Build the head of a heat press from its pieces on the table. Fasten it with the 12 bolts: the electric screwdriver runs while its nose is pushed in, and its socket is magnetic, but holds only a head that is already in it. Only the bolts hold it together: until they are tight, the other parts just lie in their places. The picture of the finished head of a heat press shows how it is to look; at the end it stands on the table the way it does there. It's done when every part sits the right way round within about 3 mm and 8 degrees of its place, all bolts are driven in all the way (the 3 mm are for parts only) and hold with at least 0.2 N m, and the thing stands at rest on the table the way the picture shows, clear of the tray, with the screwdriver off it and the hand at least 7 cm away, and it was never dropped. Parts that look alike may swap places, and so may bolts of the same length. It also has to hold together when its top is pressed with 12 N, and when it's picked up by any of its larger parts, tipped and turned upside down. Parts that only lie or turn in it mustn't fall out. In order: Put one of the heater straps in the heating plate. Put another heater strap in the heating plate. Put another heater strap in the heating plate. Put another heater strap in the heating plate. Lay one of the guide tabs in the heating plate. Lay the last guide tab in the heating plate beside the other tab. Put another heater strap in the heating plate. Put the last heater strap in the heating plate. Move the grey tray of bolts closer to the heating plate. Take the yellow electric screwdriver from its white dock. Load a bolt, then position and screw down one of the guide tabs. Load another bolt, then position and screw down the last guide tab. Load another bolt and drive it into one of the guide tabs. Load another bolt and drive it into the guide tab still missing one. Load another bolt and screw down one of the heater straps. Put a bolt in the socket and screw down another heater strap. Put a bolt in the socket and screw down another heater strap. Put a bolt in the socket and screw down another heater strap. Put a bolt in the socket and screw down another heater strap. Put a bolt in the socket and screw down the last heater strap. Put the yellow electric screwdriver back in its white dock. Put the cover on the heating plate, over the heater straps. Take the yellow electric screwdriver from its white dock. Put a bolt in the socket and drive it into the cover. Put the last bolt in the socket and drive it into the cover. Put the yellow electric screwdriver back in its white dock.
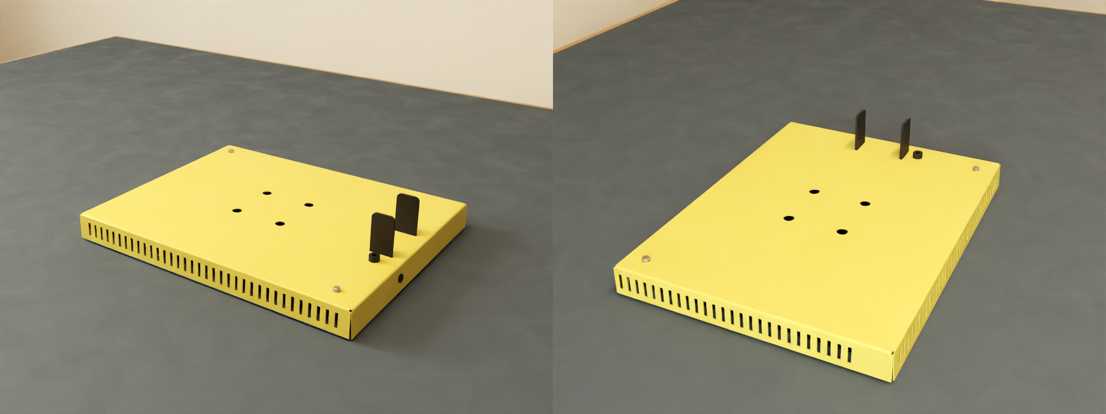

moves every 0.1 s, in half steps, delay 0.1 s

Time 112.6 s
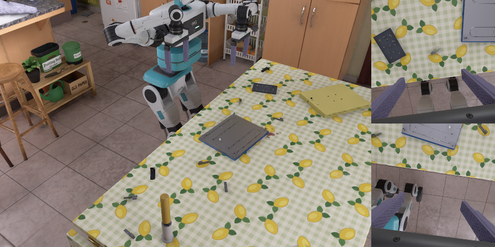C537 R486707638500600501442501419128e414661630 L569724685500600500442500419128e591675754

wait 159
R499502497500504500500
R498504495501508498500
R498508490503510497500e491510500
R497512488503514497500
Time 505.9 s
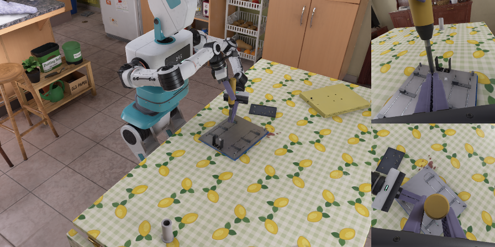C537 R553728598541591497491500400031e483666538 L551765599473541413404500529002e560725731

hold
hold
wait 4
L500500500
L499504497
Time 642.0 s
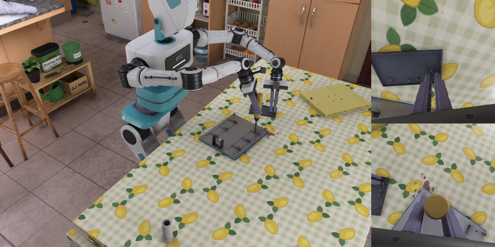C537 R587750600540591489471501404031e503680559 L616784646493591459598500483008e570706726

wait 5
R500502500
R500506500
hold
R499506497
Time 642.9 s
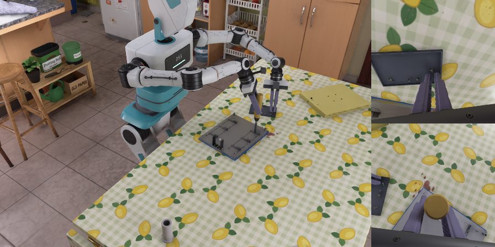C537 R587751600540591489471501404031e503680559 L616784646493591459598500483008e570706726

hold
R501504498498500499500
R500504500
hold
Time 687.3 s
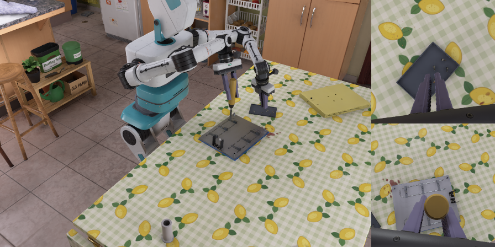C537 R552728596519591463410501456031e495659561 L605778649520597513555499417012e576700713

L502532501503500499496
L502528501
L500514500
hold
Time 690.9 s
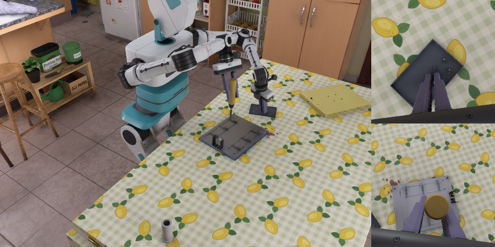C537 R552728596519591463410501456031e495659561 L605786649521597515555500417006e577702711

R500498500
hold
hold
hold
hold
L500502500500500500494
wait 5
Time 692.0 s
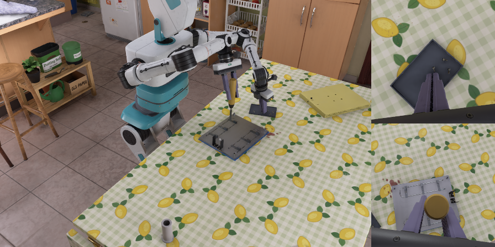C537 R552728596519591463410501456031e495659561 L605786649521597515555500417002e577702711

L499500502
L502496501
L502488501
L501482498
L498484499
hold
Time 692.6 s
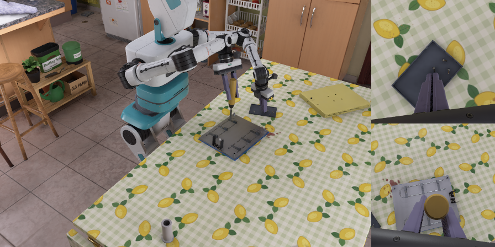C537 R552728596519591463410501456031e495659561 L605784649521597514555500417002e577701711

hold
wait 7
L500498500
hold
hold
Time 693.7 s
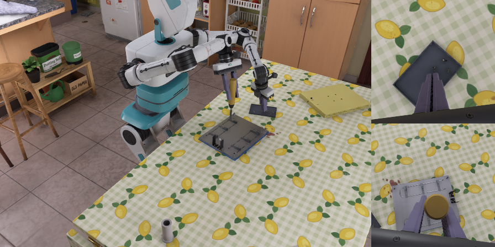C537 R552728596519591463410501456031e495659561 L605783649521597515555500417002e577701711

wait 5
R500498500500496500500 L501496498
R501496503502484501500 L497478497497498501500
R500494504505470504500 L487464485490498507500
R500492504505454504500 L466468468476494514500
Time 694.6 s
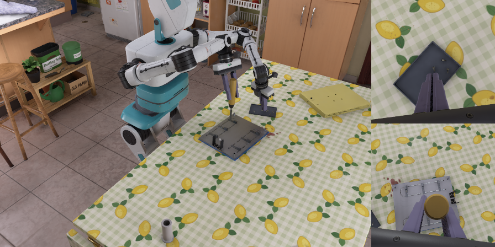C537 R553728596521591465413501451031e495659559 L605781649521597514556500417002e577700712

R503490503505442504500 L448480450463490523500
R503490503503438503500 L428490435455488532500
R502490505502438501500 L418496424450486539500e484510537
R504488506501438498500 L413496420448484543500
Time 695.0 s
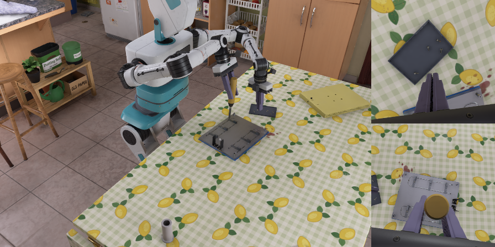C537 R553727597530593478440501420031e490661550 L594776639505599491562490422002e574701718

R505488504500440496500 L415494421448484543500
R503494503498446495500 L415494425449486545500
R503500503498458495500 L414492427450488548500
R503512503497474497500 L415488425452490549500
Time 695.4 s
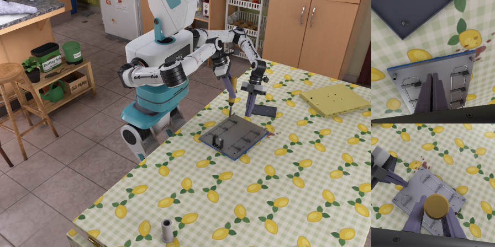C537 R554725598539592493480501402031e484664540 L575775622477586454574485435002e571705724

R502520501499488497500 L420484425457492549500
R500514500 L430478427463492543500e496546485
R499502497500500500500e497498501 L442476435473494532500
R500496500 L459478454484498517500
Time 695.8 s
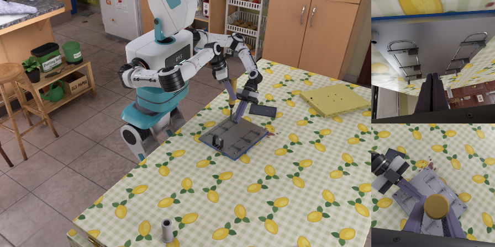C537 R554728598542591498493501400031e483668538 L558772606455555430582494443002e569715724

L476484474492500508500
L490492489
L497498497
L500498500
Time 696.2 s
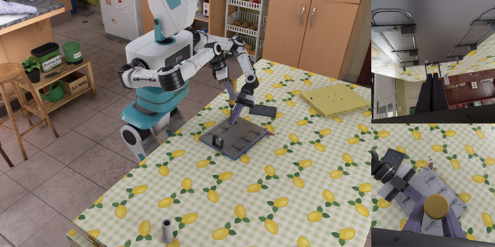C537 R554728598541591498493501400031e483667538 L552768599452546425583497445002e569719721

hold
hold
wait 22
L500498500
L503496499
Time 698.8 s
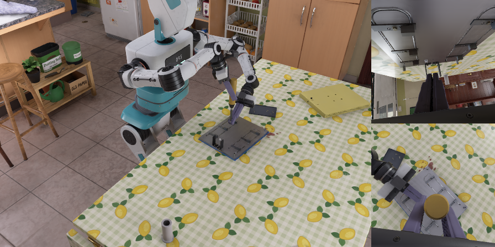C537 R554728598541591498493501400031e483667538 L552768599452546425583497444002e569719721

L503492499
L503492499
R498498499500508500500 L500492500
R499498497500532500500 L500490500
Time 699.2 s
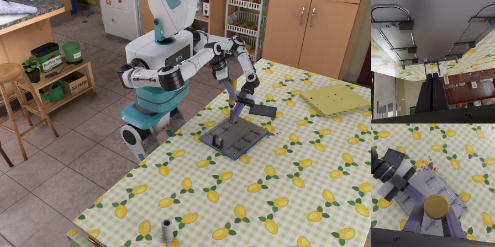C537 R554728598541591497492501400031e483667538 L552767599452546425583497444002e569718721

R500498496500552500500 L500490500
R498500495500558500500 L501494503
R495502496500558500500 L500496500
R495502496500558500500
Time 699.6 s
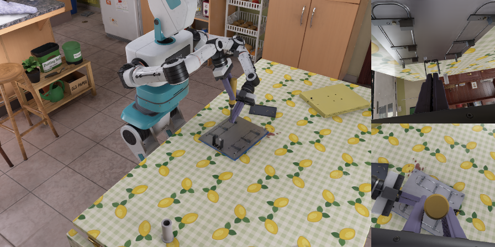C537 R554728597538591485461501408031e487663545 L552765599452546425583497444002e570717721

R497500497500560500500
R495500496500560500500
R495500496500558500500
R495500498501558498500
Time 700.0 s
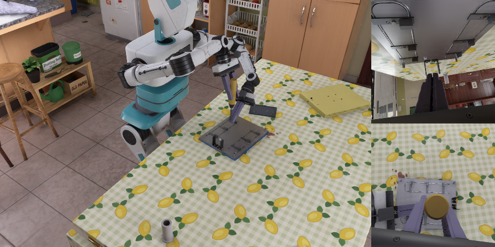C537 R553728596525591468421501439031e493660555 L552765599452546426583497444002e570717721

R495498498501558498500
R495498498500558500500
R496500498500550500500
R497500501500526500500
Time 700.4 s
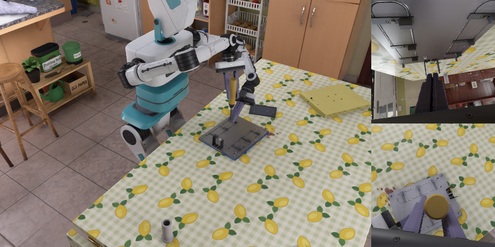C537 R552728595509591460402500479031e498661564 L552765599452546425583497444002e570717721

hold
hold
hold
hold
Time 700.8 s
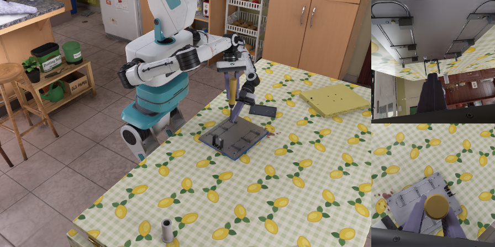C537 R552728595507591459401501486031e499661566 L552765599451546425583497444000e570717721

hold
hold
hold
hold
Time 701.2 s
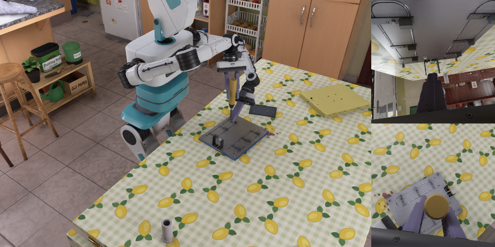C537 R552728595506591459401500486031e499661566 L552765599452546425583497444000e570717721

L500500500500500500514
L500500500500500500509
hold
hold
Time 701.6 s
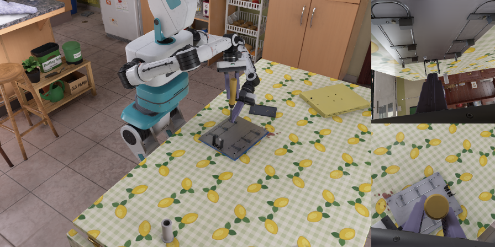C537 R552728595506591459401500486031e499661566 L552765599452546425583497444001e570717721

hold
hold
L501504503
L510514513
L520522529503500497500
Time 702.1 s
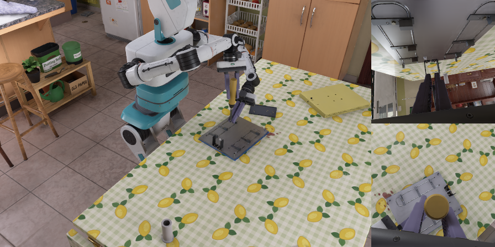C537 R552728595506591459401501486031e499661566 L553766599452546425583497444008e569717721

L539526546508502492500
R503500499500496500500 L557524558515504487500
R511506494502482501500 L570518564523506482500
R521510487505466502500 L575512564528508477500
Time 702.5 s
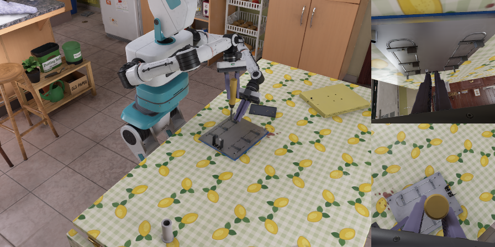C537 R553729595508591460402501482031e499661566 L563771610454555430582496443008e568716725

R533516480507450503500 L572512565528510475500e509464500
R541518477505440502500 L569512566528510477500
R547520479503434499500 L572508565528510477500
R548520482501432498500 L574506566529510478500
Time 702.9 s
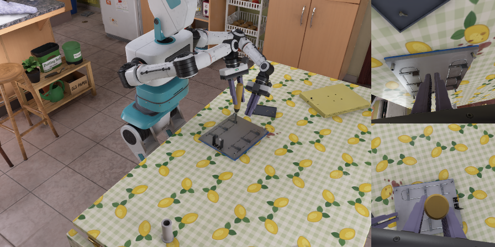C537 R560733591520593469416501446031e497664557 L579773624461575447577494436008e570709725

R546520481499432497500 L578504565529510478500
R544526480495436496500 L582506567529510478500
R537540481496448494500 L582508567529510478500e514480478
R528550486498464495500e493528477 L575512562529510480500
